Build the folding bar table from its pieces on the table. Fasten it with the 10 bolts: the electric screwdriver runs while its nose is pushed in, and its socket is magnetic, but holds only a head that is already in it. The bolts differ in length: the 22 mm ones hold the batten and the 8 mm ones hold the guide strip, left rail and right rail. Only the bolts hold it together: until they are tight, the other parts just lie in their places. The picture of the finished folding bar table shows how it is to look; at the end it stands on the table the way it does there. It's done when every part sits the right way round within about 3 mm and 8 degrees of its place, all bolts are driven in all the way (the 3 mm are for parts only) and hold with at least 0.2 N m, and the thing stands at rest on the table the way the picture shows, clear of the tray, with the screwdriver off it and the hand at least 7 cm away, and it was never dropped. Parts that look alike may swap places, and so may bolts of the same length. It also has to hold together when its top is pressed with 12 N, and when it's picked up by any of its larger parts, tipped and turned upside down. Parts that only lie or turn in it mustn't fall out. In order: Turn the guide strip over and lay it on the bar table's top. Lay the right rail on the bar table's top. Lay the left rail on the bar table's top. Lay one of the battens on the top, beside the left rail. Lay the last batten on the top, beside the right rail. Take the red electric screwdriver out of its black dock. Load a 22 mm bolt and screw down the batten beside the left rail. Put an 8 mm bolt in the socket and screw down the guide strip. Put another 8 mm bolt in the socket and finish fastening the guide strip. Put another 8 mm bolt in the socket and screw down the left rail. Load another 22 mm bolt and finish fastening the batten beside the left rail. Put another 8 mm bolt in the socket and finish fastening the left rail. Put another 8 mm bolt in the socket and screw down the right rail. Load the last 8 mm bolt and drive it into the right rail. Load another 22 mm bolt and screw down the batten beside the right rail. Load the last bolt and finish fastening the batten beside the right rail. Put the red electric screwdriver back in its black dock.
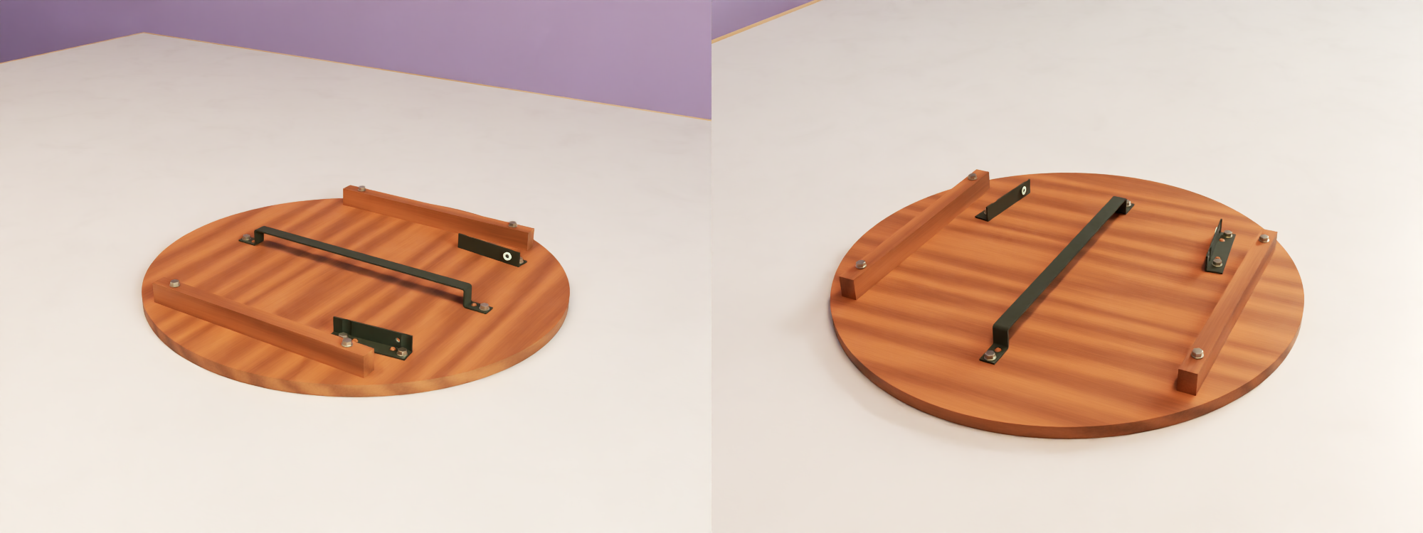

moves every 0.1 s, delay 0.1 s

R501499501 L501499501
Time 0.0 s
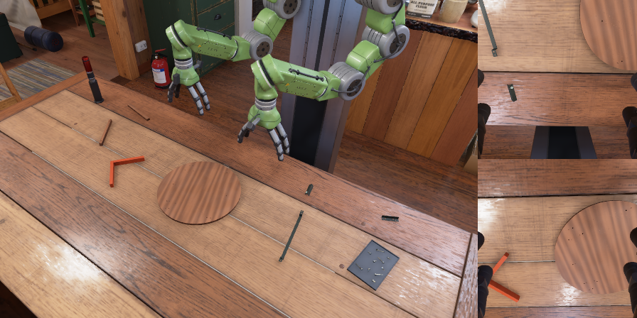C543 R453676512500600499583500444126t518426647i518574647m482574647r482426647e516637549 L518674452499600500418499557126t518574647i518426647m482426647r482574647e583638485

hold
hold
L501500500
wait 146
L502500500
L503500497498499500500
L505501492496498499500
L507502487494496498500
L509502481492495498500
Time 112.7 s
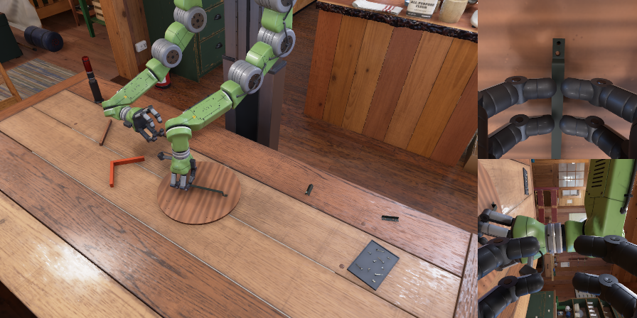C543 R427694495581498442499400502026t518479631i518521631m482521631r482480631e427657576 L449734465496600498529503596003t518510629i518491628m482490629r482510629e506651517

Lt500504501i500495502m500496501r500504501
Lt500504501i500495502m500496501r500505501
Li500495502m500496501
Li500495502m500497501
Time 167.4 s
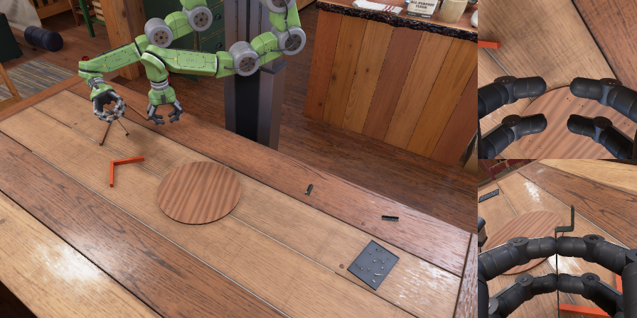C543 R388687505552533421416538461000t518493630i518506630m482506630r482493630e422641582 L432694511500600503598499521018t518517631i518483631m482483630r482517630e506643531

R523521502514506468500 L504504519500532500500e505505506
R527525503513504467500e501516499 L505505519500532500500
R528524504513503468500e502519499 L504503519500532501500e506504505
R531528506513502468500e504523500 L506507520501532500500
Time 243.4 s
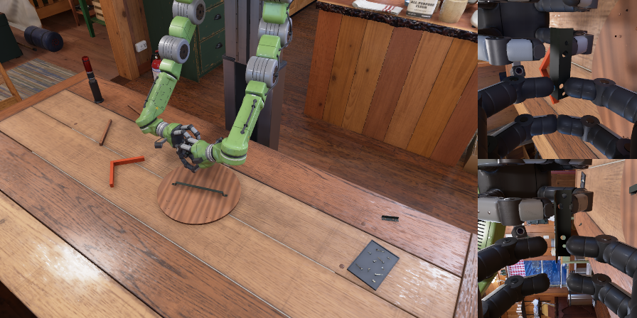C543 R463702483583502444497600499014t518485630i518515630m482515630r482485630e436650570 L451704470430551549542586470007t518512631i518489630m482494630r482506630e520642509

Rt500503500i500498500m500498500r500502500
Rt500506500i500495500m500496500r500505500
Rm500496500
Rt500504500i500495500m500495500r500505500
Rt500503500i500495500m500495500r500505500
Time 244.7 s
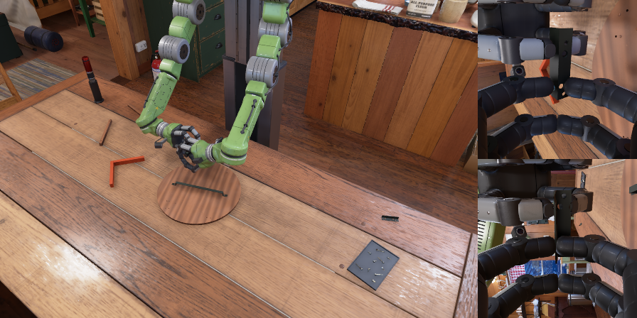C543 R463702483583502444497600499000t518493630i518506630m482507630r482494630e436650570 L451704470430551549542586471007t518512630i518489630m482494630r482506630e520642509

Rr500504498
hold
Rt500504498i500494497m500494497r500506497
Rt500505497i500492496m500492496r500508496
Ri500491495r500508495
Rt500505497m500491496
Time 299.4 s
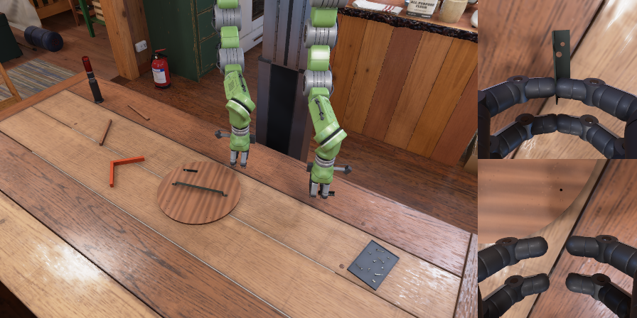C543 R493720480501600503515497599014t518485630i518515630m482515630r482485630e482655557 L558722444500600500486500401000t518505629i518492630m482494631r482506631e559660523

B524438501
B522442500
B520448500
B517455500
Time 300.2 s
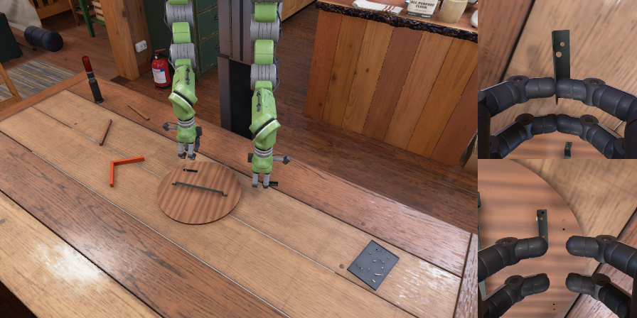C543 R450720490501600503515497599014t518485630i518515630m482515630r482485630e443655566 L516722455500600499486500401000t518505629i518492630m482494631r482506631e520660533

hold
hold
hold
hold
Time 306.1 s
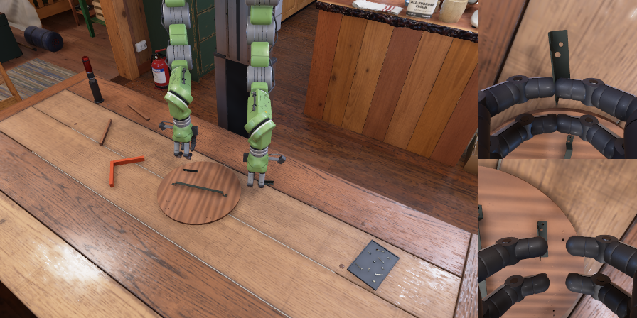C543 R449719490500600503515497599014t518485630i518515630m482515630r482485630e442658566 L515722455500600499486499401000t518504629i518492630m482494631r482506631e519664533

Re500514498 Le500514498
R500500501e500512498 Le500513498
L500500501
Re500506498 Le500507498
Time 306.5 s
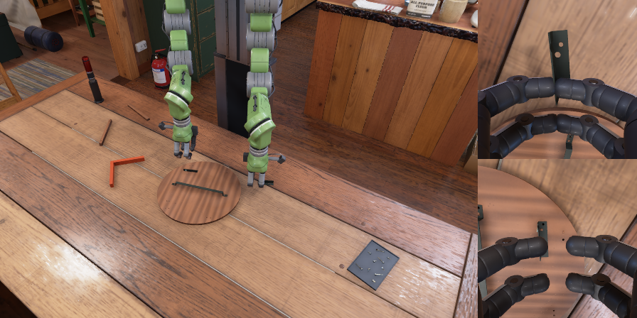C543 R449720490501600503515497599014t518485630i518515630m482515630r482485630e442663566 L515722455500600499486499401000t518504629i518492630m482494631r482506631e519668533

R499499501
hold
Li499511494
Li499511494
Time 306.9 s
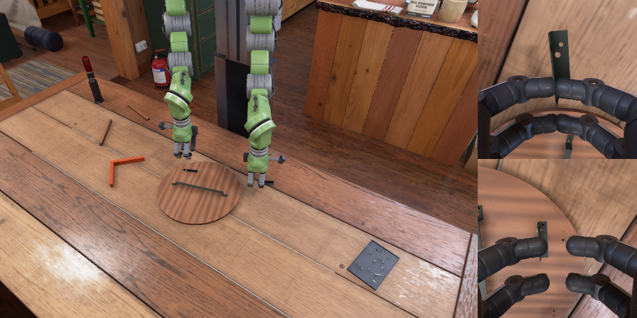C543 R449719490500600503515497599014t518485630i518515630m482515630r482485630e442664566 L515722455500600500486500401000t518504629i518492630m482494631r482506631e519670532

Li499511494
Li499511494
Li499511494
Li499511494
Li499511494
Li499511494
Li499511494
Li499511494
Li499511494
L498499501i499511494
R498499503 L493499501500501500500i499511494
R495498505 L486498501i499511494
R492496507 L477497501500503500500i499511494
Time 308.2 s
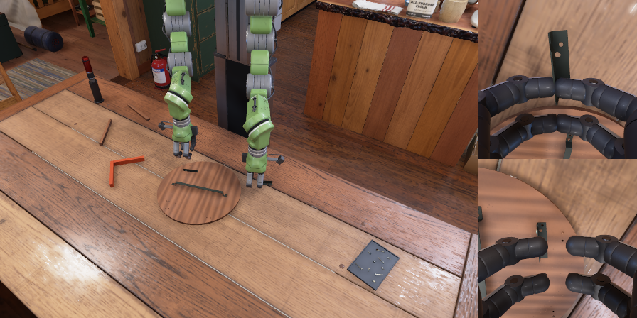C543 R448719491500600503515497599014t518485630i518515630m482515630r482485630e441665566 L512722455500600500485500401000t518504629i518492630m482494631r482506631e518670532

R489495509 L467497500499504500500i499511494
R485494512 L457496500499505501500i499511494
R482493513 L450495500500506501500i499511494
R480493514 L445495500500507501500i499511494
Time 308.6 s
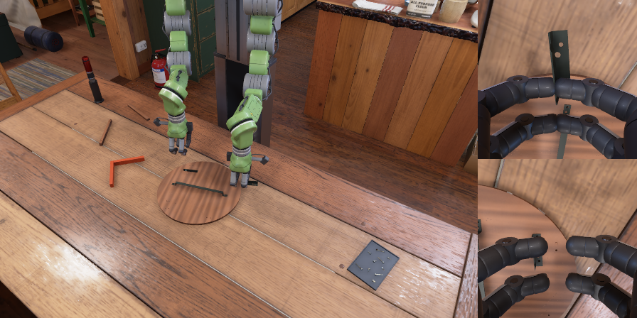C543 R443717495501600503515497599014t518485630i518515630m482515630r482485630e439665570 L495721454500600499478499402000t518504629i518492630m482494631r482506631e515669529

R480492514 L442495499500507501500t500493495i499511494
R480492515 L442495499500507501500i499511494
R480492515 L442495499499507501500i499511494
R480492515 L443495500499506501500i499511494
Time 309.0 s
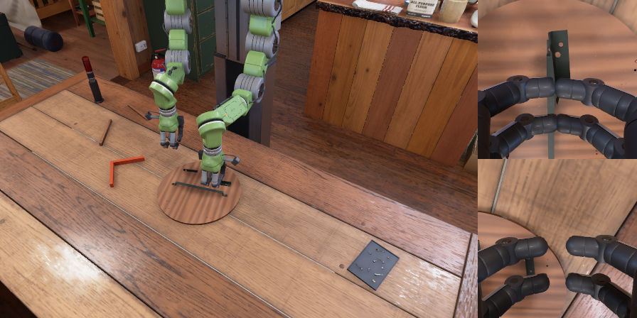C543 R435714500501600503515497599014t518485630i518515630m482515630r482485630e438666574 L474719454500600500469500405000t518504629i518492630m482494631r482506631e510667524

R480493515 L444495500500506501500i499511494
R481493514 L445494499500507501500i499511494
R482494513 L448495499499507501500i499511494
R485494511 L456496499499505502500i499511494
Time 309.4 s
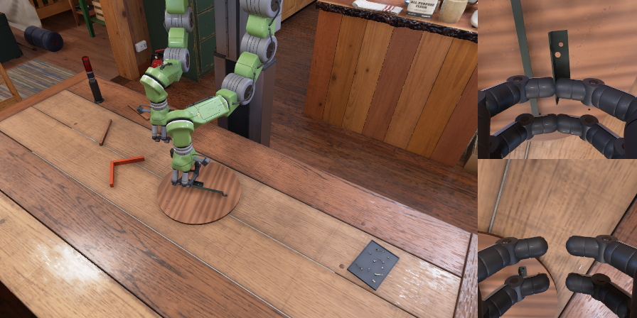C543 R427711505501600503515497599014t518485630i518515630m482515630r482485630e436666579 L451718453500600499461499408000t518504629i518492630m482494631r482506631e499663517

R488495510 L466497499500504502500i499511494
R492496507 L478498500500503501500i499511494
R496498504 L487498501i499511494
R498499502 L495499501i499511494
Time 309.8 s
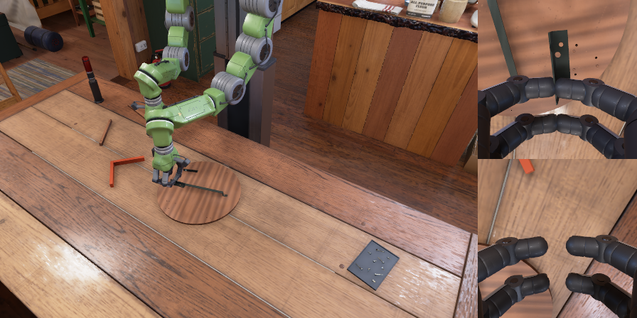C543 R422710509501600503515497599014t518485630i518515630m482515630r482485630e435666582 L438717453499600499456499410000t518504629i518492630m482494631r482506631e491659512

R500499501 Li499511494
Li499511494
Li499511494
Li499511494
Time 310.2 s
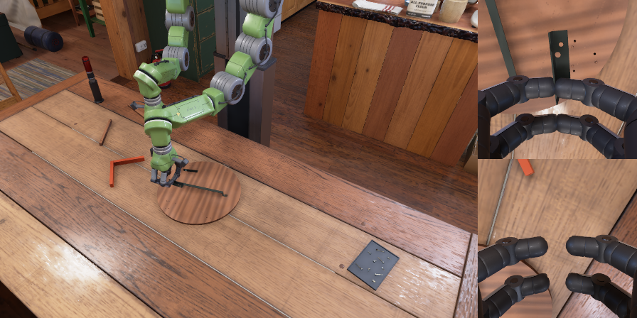C543 R422710509500600503515497599014t518485630i518515630m482515630r482485630e435665581 L437717453498600499456498410000t518504629i518492630m482494631r482506631e490659512

Li499511494
Li499511494
Li499511494
Li499511494
Li499511494
Li499511494
Li499511494
Li499512494
Li499512494
Li499511494
Li499511493
Li499511493
Li499511493
Li499511494
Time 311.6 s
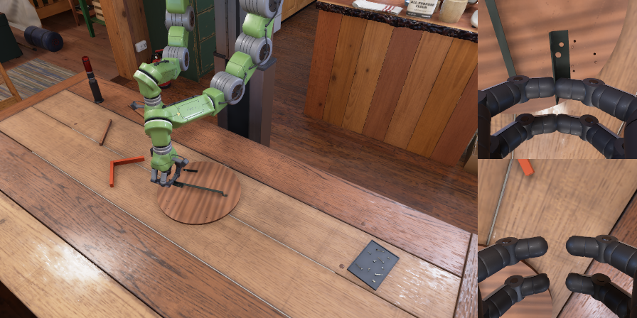C543 R422710509500600503515497599014t518485630i518515630m482515630r482485630e435665581 L437717453498600499456498410000t518504629i518492630m482494631r482506631e490659512

Li499511494
Li499511493
Li499511493
Li499511493
Li499511493
Li499511494
Li499511494
Li499511493
Li499511493
Li499511493
Li499511493
Li499511493
Li499511493
Li499511493
Li499511493
Li499511493
Li499511493
Li499511493
Li499511493
Li499511493
Li499511493
Li499511493
Li499511493
Li499511493
Li499511493
L500501501i499511493
L499505501501501499500i499511493
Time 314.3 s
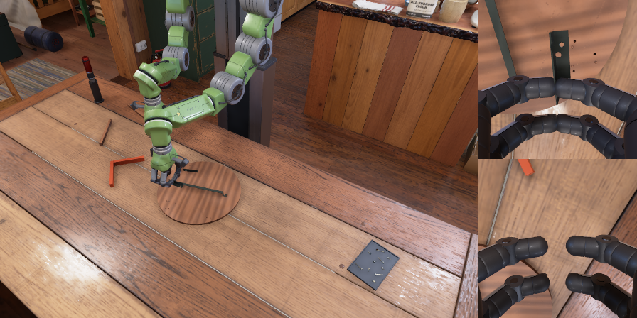C543 R422710509500600503515497599014t518485630i518515630m482515630r482485630e435665581 L437717453498600499456498410000t518504629i518492630m482494631r482506631e490659512

L497511500502502499500i499511493
L496517500503502498500i499511493
L496521500504502498500i499511493
L495524500504503498500i499511493
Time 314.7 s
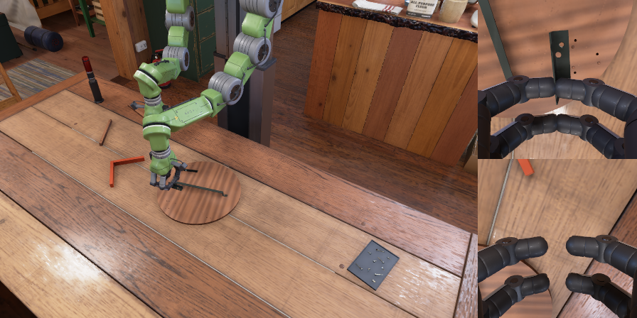C543 R422710509500600503515497599014t518485630i518515630m482515630r482485630e435665581 L436723453501600503454503411000t518504629i518492630m482494631r482506631e487658508

L495524499504503498500i499511493
L495522500504503498500i499511493
L497517500503502498500i499511493
L498511501i499511493
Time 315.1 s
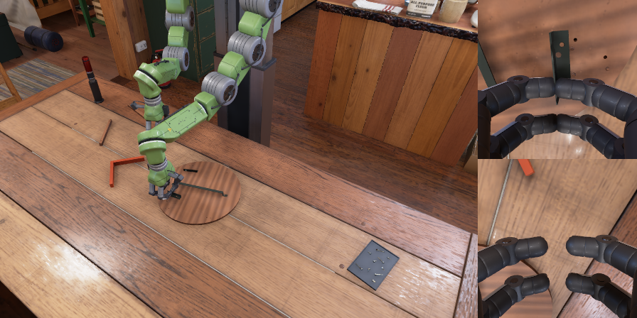C543 R422710509500600503515497599014t518485630i518515630m482515630r482485630e435665581 L434733452504599510450511414000t518504629i518492630m482494631r482506631e482654503

L499505501i499511493
Li499511493
Li499511493
Li499511493
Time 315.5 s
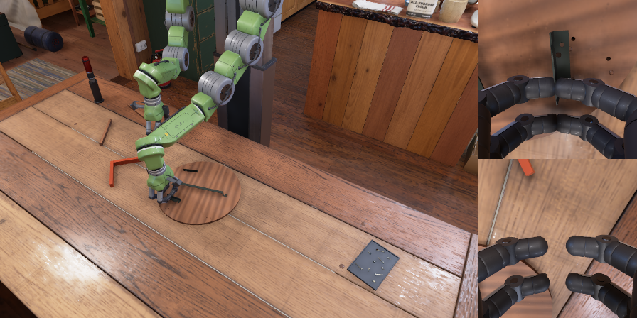C543 R422710509500600503515497599014t518485630i518515630m482515630r482485630e435665582 L433735452505599510450511414000t518504629i518492630m482494631r482506631e481653502

L501499501i499511493
Li499511493
Li499511493
Li499511493
Li499511493
Li498511493
Li498511493
Li498511493
Li498511493
Li498511493
Li498511493
Li498511493
Li498511493
Li498511493
Li498511493
Li498511493
Li498511493
Li498511493
L500499500i498511493
L500500499i498511493
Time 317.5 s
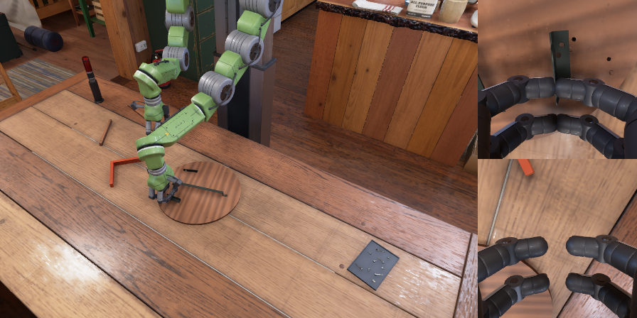C543 R422710509500600503515497599014t518485630i518515630m482515630r482485630e435665581 L433735452505599510450511414000t518504629i518492630m482494631r482506631e481654502

L500501497i498511493
L500502496i498511493
L500502496i498511493
L499500497i498511493
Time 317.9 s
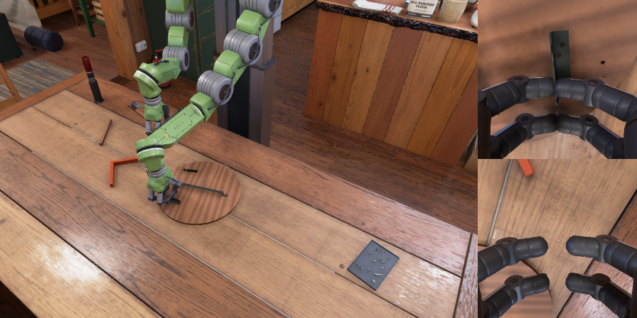C543 R422710509500600503515497599014t518485630i518515630m482515630r482485630e435665581 L433736451505599510450511414000t518504629i518492630m482494631r482506631e480652501

L500500499i498511493
Li498511493
Li498511493
Li498511493
Li498511493
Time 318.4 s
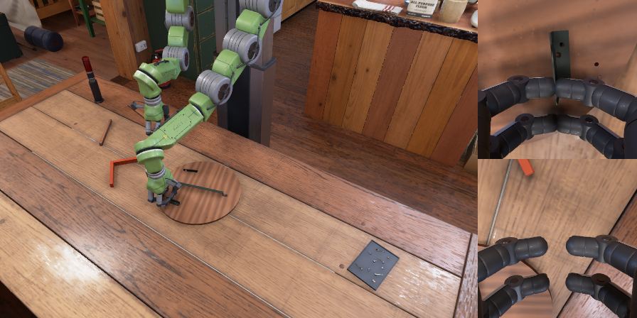C543 R422710509500600503515497599014t518485630i518515630m482515630r482485630e435665582 L433736450505599510450511414000t518504629i518492630m482494631r482506631e479651499

Li498511493
Li498511493
Li498511493
Li498511493
Li498511493
L501500502i498511493
L501501502i498511493
L500501501i498511493
L500500501i498511493
L501500501i498511493
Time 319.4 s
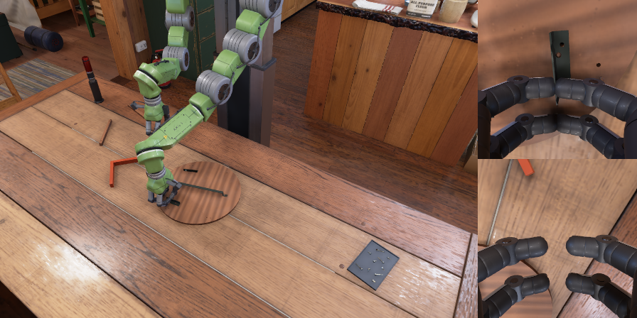C543 R422710509500600503515497599014t518485630i518515630m482515630r482485630e435665582 L433737450505599510450511414000t518504629i518492630m482494631r482506631e479651499

L501500501501500500500i498512493
Li498511493
L501500501500500500500i498511493
L501500502i498511493
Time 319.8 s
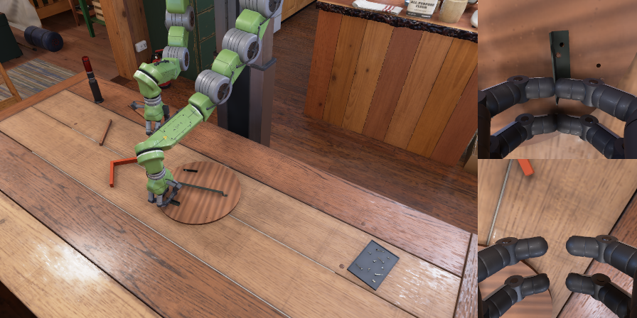C543 R422710509500600503515497599014t518485630i518515630m482515630r482485630e435665581 L433737450505599511450512414000t518504629i518492630m482494631r482506631e479650499

L500500502i498511494
Li498511494
L500500501i498511494
Li498511494
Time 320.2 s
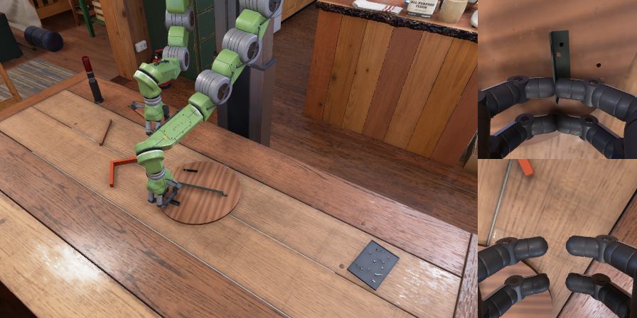C543 R422710509500600503515497599014t518485630i518515630m482515630r482485630e435665581 L433737450505599510450511414000t518504629i518492630m482494631r482506631e479651499

Li498512494
Li498512494
L501501501i498512494
Li498512493
Li498512493
Li498512493
Li498512493
Li498512493
Li498512493
Li498512493
Li498512493
Li498512493
Li498512493
L501500501i498512493
L501499501i498512493
Li498512493
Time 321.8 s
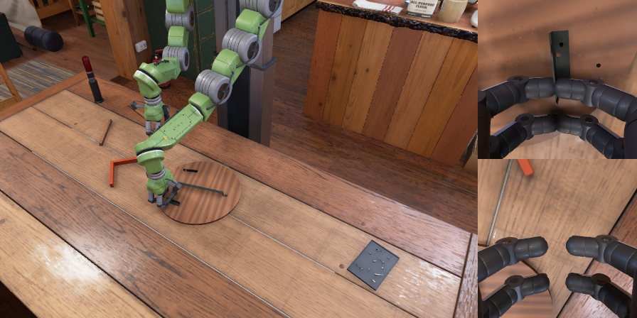C543 R422710509500600503515497599014t518485630i518515630m482515630r482485630e435665581 L433737450505599510450511414000t518504629i518492630m482494631r482506631e479651499

Li498512493
Li498512493
Li498512493
Li498512493
Li498512493
Li498512493
Li498512493
Lt500496497i499507496m500510494r500490494
Lt500499499i500502499m500502499r500498499
Lt500501500i500499500m500499500r500501500
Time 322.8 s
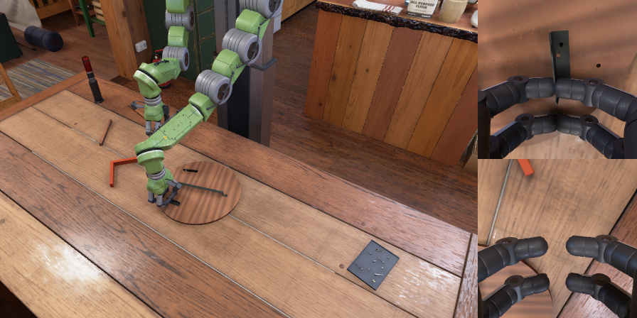C543 R422710509500600503515497599014t518485630i518515630m482515630r482485630e435665581 L433737450505599510450511414000t518504629i518492630m482494631r482506631e479651499

Lt500502500i500499500m500498500r500502500
Lt500502500i500498500m500498500r500502500
Lt500503500i500498500m500498500r500503500
Lt500508501i500493500m500493500r500509500
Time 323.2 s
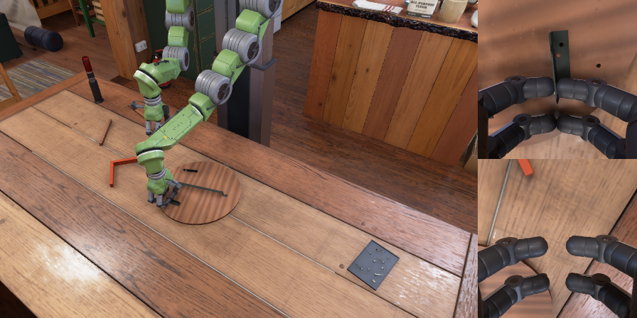C543 R422710509500600503515497599014t518485630i518515630m482515630r482485630e435665581 L433737450505599510450511414001t518507629i518490630m482492631r482507631e479651499

Lt500510502i500493500r500510500
Lt500510502i500496500r500510500
Lt500507502i500500501
hold
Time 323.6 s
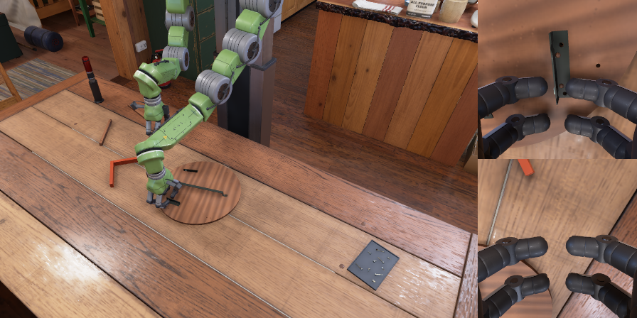C543 R422710509500600503515497599014t518485630i518515630m482515630r482485630e435665581 L433737450505599510450511414015t518515629i518484630m482486631r482516630e479651499

Li500501500
L500499501r500500501
L501497501t500499501m500500499r500498500
L501494501t500497499i500504498m500504497r500497498
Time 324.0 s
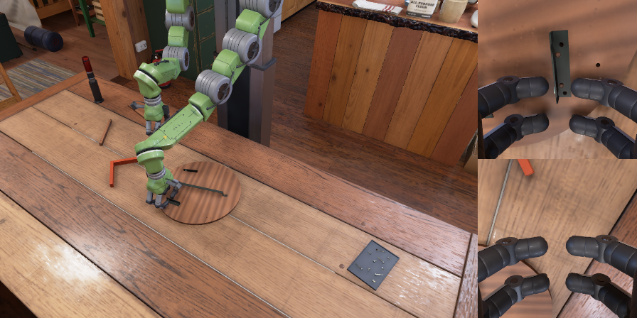C543 R422710509500600503515497599014t518485630i518515630m482515630r482485630e435665581 L433736450505599510450511414017t518518631i518485630m482485631r482518631e479651499

L501489501t500493497i500508496m500508495r500492496
L500482501t500491496i500512494m500512494r500489494
L500475501t500500501i500497502m500496502r500500502
L501471502
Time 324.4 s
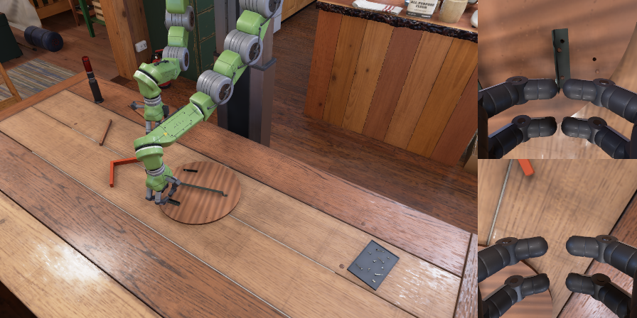C543 R422710509500600503515497599014t518485630i518515630m482515630r482485630e435665582 L433730450505599510450511414001t518510628i518493627m482493627r482510627e481652501

L501470501
L500473501t500502501
L500480501
L500488501i500499500
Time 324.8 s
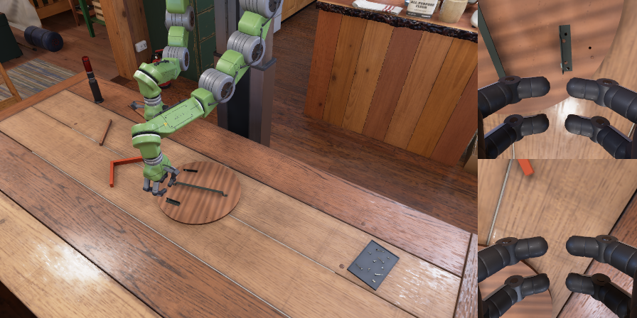C543 R422710509500600503515497599014t518485630i518515630m482515630r482485630e435665581 L433720450505599510450511414013t518515630i518486631m482485630r482515631e482651502

L501495501
hold
hold
hold
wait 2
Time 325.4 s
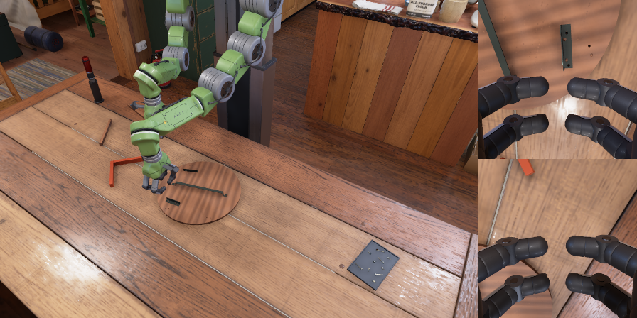C543 R422710509500600503515497599014t518485630i518515630m482515630r482485630e435665581 L433718450505599510450511414014t518515630i518485631m482485630r482515631e481650502

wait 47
Rt500500501i500500501
Rt500494506i500506506m500506506r500495506
Rt500480514i500522515m500523515r500478515
Rt500458517i500543517m500544517r500457517
Rt500452510i500550509m500550509r500450509
Rt500467502m500536501r500464501
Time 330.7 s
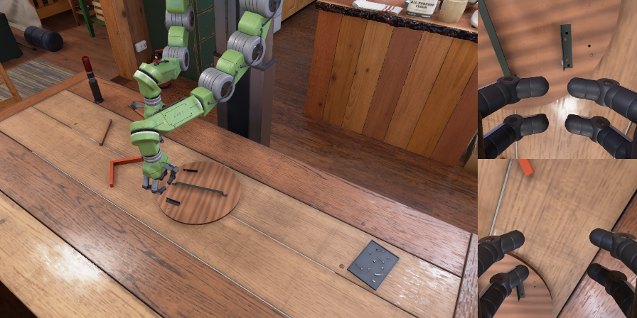C543 R422710509500600503515497599077t518454648i518546648m482546648r482454648e435665581 L433718450505599510450511414014t518515630i518485631m482485630r482515631e481650502

Rt500481498i500519498m500519498r500481498
hold
Rt500496499
hold
hold
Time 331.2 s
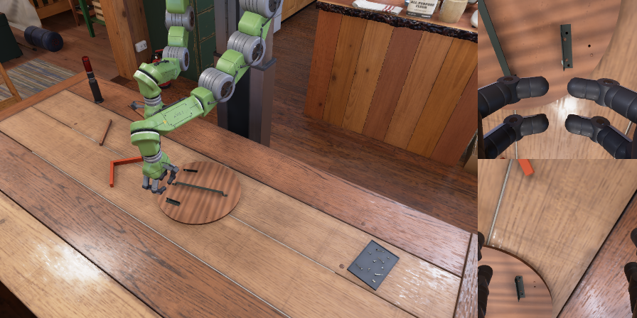C543 R422710509500600503515497599126t518426647i518574647m482574647r482426647e435665581 L433718450505599510450511414014t518515630i518485631m482485630r482515631e481650502

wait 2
Rt500501500i500499500m500499500
R498500503500501501500t500505500i500495500m500495500r500505500
R495500506499504502500t500505500
R490501511498508504500t500504499m500496499
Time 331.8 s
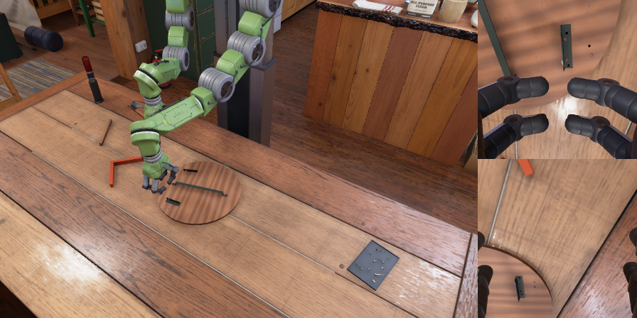C543 R421710509500600503516497599125t518429647i518571647m482571647r482429647e435666583 L433718450505599510450511414014t518515630i518485631m482485630r482515631e481650502

R484501517498511506500t500501500i500499500m500499500r500501500
R476502523497516508500t500506502i500491502m500491502r500509502
R469503528496520510500t500512503i500481504m500482504r500518504
R466504531495523512500t500515503i500477504m500477504r500523504
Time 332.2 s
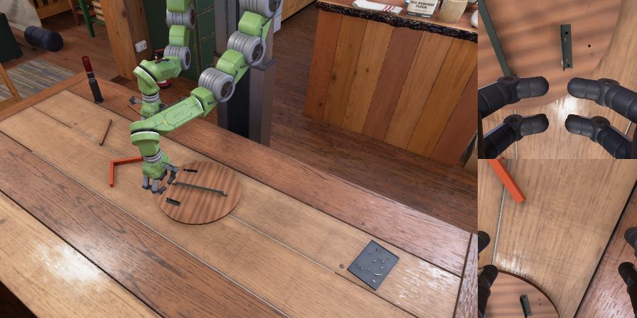C543 R415710515493600500531502595119t518433647i518567648m482567647r482433648e435667589 L433718450505599510450511414014t518515630i518485631m482485630r482515631e481650502

R465504532495524513500t500495498i500507497m500507497r500493497
R464504533496525514500i500515496m500515496
R463503533496525514500r500484496
R463503533495525514500
